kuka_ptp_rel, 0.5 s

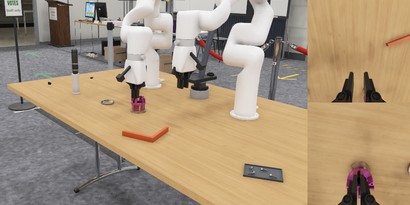R joints 50 15 -8 121 2 44 32, 428 1 94, 0 -1 -100, 15 -99 1, 5. L joints -15 -35 35 152 22 60 -87, 345 214 174, 0 -1 -100, 100 0 0, 20. Camera 1348 1200 510, -62 -73 -29, -76 65 2

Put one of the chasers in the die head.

R: PTP_REL {A1 -0.20, A2 0.58, A3 0.02, A4 -0.45, A5 0.11, A6 -0.13, A7 -0.25}
R: GRIP(0.0)
